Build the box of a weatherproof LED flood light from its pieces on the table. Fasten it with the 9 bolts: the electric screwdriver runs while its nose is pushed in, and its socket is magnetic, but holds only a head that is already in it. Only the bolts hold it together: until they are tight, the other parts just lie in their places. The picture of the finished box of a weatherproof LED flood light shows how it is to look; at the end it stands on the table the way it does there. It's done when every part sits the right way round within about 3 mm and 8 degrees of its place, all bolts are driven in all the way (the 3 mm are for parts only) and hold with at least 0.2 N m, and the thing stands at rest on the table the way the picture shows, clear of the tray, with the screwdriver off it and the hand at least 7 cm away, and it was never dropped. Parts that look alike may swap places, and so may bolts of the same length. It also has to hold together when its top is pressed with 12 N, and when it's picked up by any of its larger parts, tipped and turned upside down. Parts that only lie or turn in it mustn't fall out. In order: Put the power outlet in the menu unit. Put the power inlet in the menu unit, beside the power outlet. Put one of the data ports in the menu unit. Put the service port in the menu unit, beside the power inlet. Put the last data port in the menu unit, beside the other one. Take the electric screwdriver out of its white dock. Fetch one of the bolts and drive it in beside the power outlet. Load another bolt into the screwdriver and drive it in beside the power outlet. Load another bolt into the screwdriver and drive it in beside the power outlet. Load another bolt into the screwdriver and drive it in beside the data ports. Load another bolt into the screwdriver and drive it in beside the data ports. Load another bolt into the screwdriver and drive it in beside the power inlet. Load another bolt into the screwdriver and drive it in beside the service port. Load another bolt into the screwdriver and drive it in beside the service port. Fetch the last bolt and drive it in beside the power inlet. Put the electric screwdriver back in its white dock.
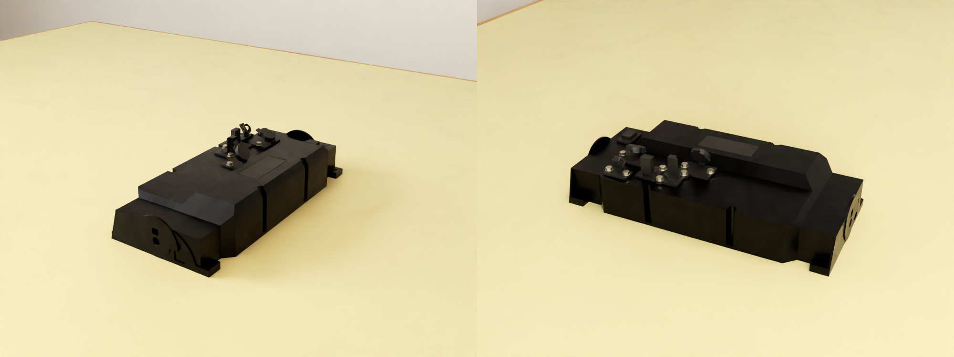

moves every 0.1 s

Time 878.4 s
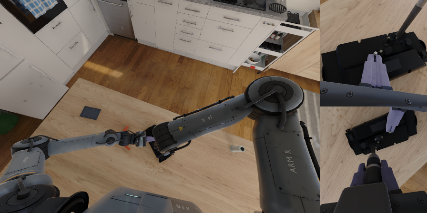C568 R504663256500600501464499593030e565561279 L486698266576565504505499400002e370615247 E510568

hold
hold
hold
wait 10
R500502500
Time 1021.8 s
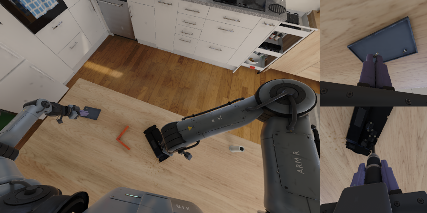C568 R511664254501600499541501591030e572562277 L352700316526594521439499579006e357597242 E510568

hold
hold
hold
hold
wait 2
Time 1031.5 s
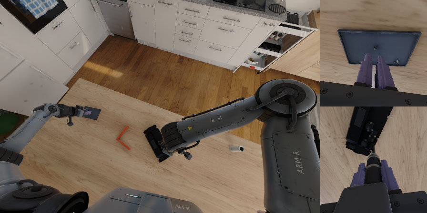C568 R511664254501600499541501591030e572562277 L353706320512594531408499539012e358602237 E510568

L499500500500505502500
L499500500500511504500
L499500499499518507500
L499500499499524509503
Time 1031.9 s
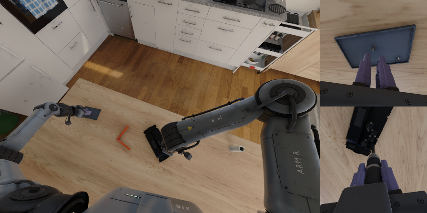C568 R511664254501600499541501591030e572562277 L352706320510595528418492557015e358601239 E510568

L499500499499528510496
L499500499499529511500
L498500499498530511500
L498501498498530510506
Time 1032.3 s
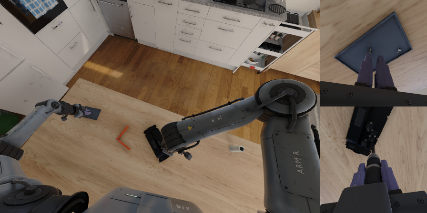C568 R511664254501600499541501591030e572562277 L352706320506597522454483587011e358599242 E510568

L499501498498530509500
L499501498497531509500
L499500499496531509500
L499500499496531508500
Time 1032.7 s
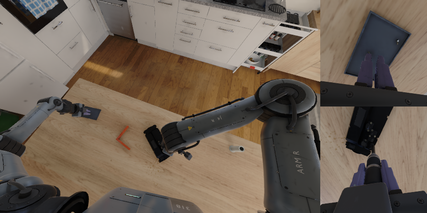C568 R511664254501600499541501591030e572562277 L351706319502599515501485599011e359598246 E510568

L498501499496531508500
L498501498496531507500
L499500499496531506500
L499500499495530506500
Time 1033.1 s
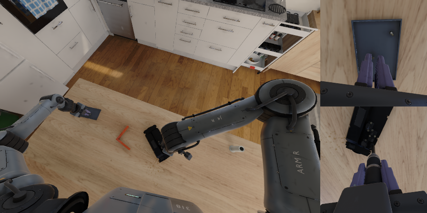C568 R511664254501600499541501591030e572562277 L351706318498600509547493588011e361598250 E510568

L499500499495529506500
L499500499495529505500
L498500498494530504500
L499500499493531504500
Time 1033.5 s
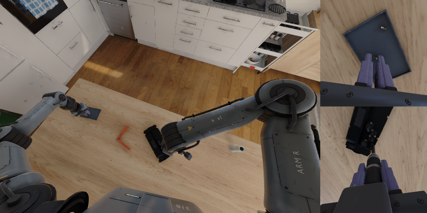C568 R511664254501600499541501591030e572562277 L350706317494600502581504558011e363598254 E510568

L499500499493531504500
L499500499493531503500
L499500498492531502500
L499500498492531502500
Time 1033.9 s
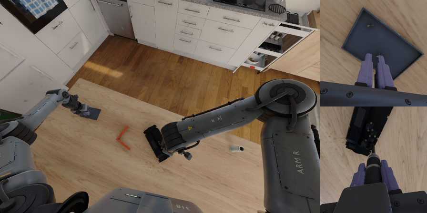C568 R511664254501600499541501591030e572562277 L349706317489599495598512513011e366598259 E510568

L499500498492531501500
L499500498491531501500
L499500499491531500500
L499500499491531500500
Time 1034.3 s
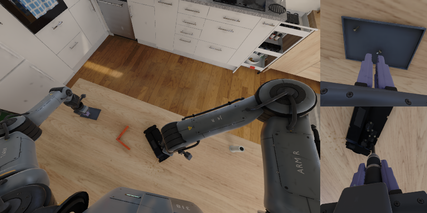C568 R511664254501600499541501591030e572562277 L349706316484598488593511465011e369598263 E510568

L499500498491530499500
L499500498490529499500
L498500499491526499500
L499500500493521499500
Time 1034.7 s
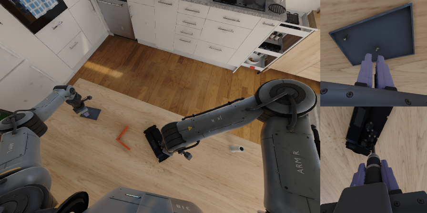C568 R511664254501600499541501591030e572562277 L348706315480596483571502430011e372598268 E510568

L499500499495514499500
L500500499497507500500
L500500500499503500500
hold
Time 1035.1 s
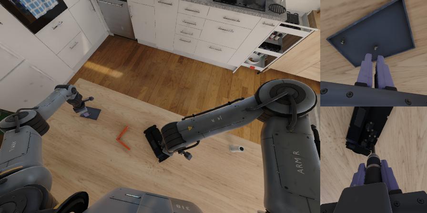C568 R511664254501600499541501591030e572562277 L348706315479596481563499422011e374598269 E510568

hold
hold
hold
hold
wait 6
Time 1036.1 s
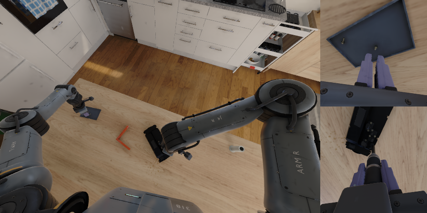C568 R511664254501600499541501591030e572562277 L348706315479596481563499423011e374598269 E510568

hold
hold
hold
hold
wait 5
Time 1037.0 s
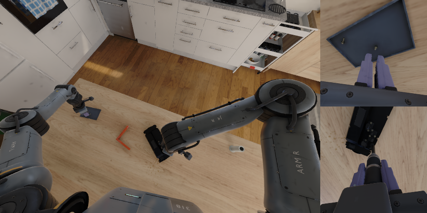C568 R511664254501600499541501591030e572562277 L348706315479596481563499423011e374598269 E510568

hold
hold
hold
hold
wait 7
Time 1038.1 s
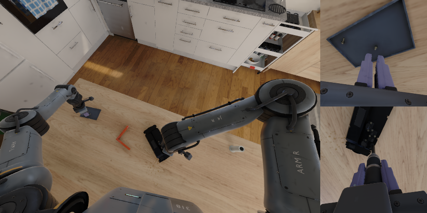C568 R511664254501600499541501591030e572562277 L348706315479596481563499423011e374598269 E510568

hold
hold
hold
hold
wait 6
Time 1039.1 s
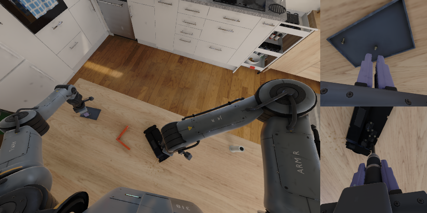C568 R511664254501600499541501591030e572562277 L348706315479596481563499423011e374598269 E510568

hold
hold
hold
hold
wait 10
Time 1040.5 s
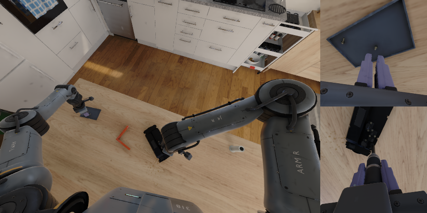C568 R511664254501600499541501591030e572562277 L348706315479596481563499423011e374598269 E510568

hold
hold
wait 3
L500505500
L501513500
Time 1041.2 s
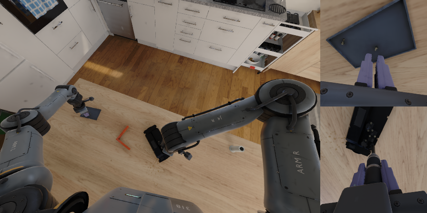C568 R511664254501600499541501591030e572562277 L348708315479596481563499423011e374599269 E510568

L502516500
L501510500
L499503500
hold
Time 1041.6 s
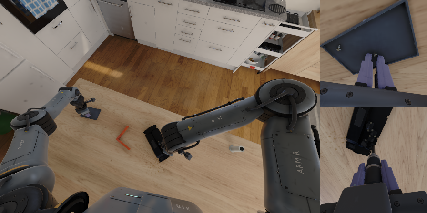C568 R511664254501600499541501591030e572562277 L348711315479596481563499423011e378602271 E510568

hold
hold
L500500500
hold
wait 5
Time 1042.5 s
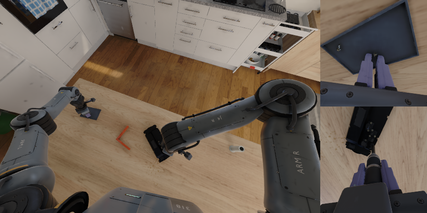C568 R511664254501600499541501591030e572562277 L348712315479596481563499423011e378602271 E510568

hold
hold
hold
hold
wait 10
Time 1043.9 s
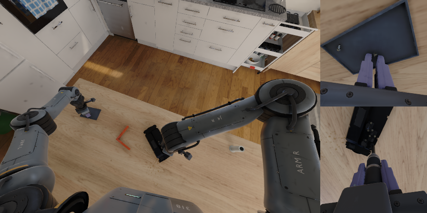C568 R511664254501600499541501591030e572562277 L348712315479596481563499423011e378602271 E510568

hold
hold
L500501500
L500502500500500500497
L500501500500500500504
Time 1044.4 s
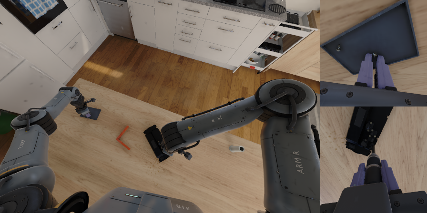C568 R511664254501600499541501591030e572562277 L348712315479596481563499423011e378602271 E510568

L500501500
hold
hold
L501501499500500500497
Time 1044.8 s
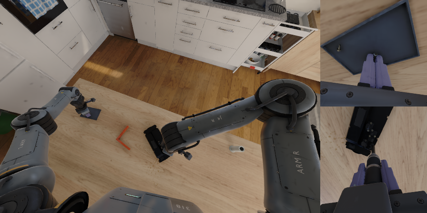C568 R511664254501600499541501591030e572562277 L348712315479596481563499423002e378602271 E510568

hold
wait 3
L500501500500500500504
hold
hold
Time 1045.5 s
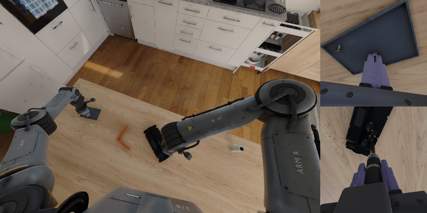C568 R511664254501600499541501591030e572562277 L348712315479596482563499423002e378602271 E510568

hold
hold
hold
hold
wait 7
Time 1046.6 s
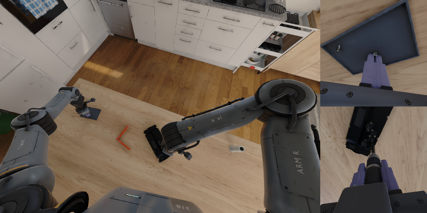C568 R511664254501600499541501591030e572562277 L348712315479596482563499423002e378602271 E510568

hold
hold
hold
hold
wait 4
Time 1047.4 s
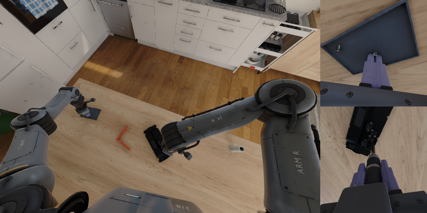C568 R511664254501600499541501591030e572562277 L348712315479596482563499423002e378602271 E510568

hold
hold
hold
hold
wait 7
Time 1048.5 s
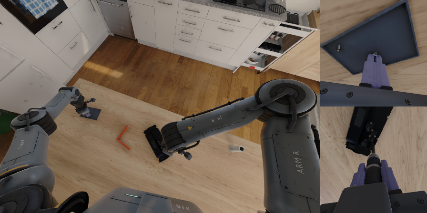C568 R511664254501600499541501591030e572562277 L348712315479596482563499423002e378602271 E510568

hold
hold
hold
hold
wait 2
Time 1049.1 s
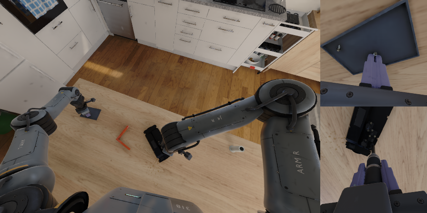C568 R511664254501600499541501591030e572562277 L348712315479596482563499423002e378602271 E510568

hold
hold
hold
hold
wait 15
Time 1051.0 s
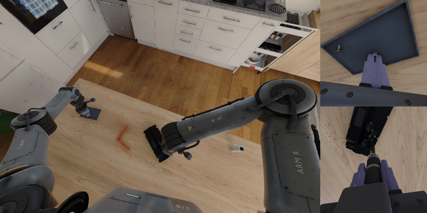C568 R511664254501600499541501591030e572562277 L348712315479596482563499423002e378602271 E510568

hold
hold
hold
hold
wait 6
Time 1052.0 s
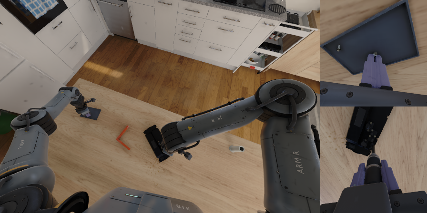C568 R511664254501600499541501591030e572562277 L348712315479596482563499423002e378602271 E510568

hold
hold
hold
hold
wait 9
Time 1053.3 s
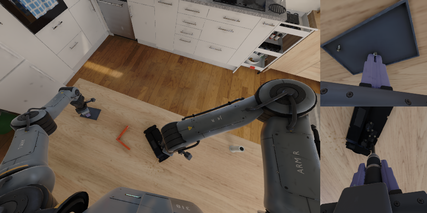C568 R511664254501600499541501591030e572562277 L348712315479596482563499423002e378602271 E510568

hold
hold
hold
hold
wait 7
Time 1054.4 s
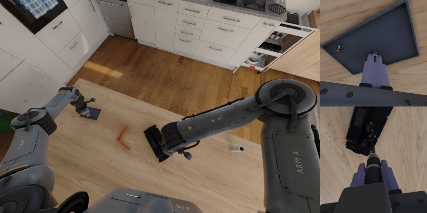C568 R511664254501600499541501591030e572562277 L348712315479596482563499423002e378602271 E510568

hold
hold
hold
hold
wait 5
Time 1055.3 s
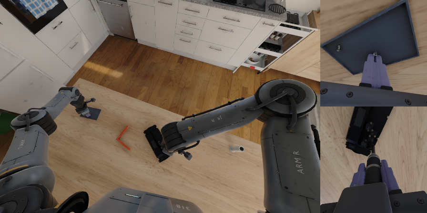C568 R511664254501600499541501591030e572562277 L348712315479596482563499423002e378602271 E510568

hold
hold
hold
hold
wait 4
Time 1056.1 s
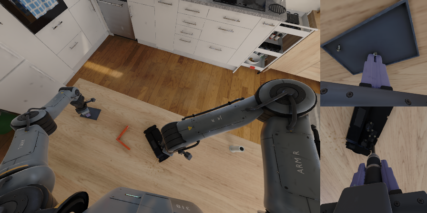C568 R511664254501600499541501591030e572562277 L348712315479596482563499423002e378602271 E510568

hold
hold
hold
hold
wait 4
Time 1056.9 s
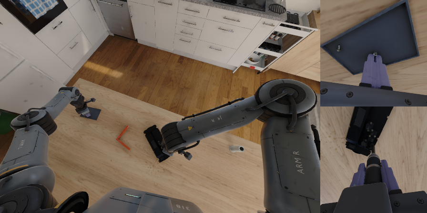C568 R511664254501600499541501591030e572562277 L348712315479596482563499423002e378602271 E510568

hold
L500500500
L500498499
L500492499
L501486500
